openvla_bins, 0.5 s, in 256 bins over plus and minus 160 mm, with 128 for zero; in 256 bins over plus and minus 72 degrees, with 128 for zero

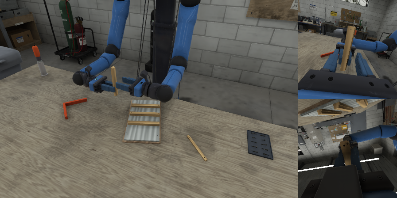R -174 -57 968, 91 25 -34, 42 -53 74, 21. L -132 -80 928, -90 -25 35, 43 -53 73, 48. Base. Camera 665, 1 -82 -58

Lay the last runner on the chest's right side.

128 128 128 128 128 128 0 106 125 138 128 128 128 130 128 128 128
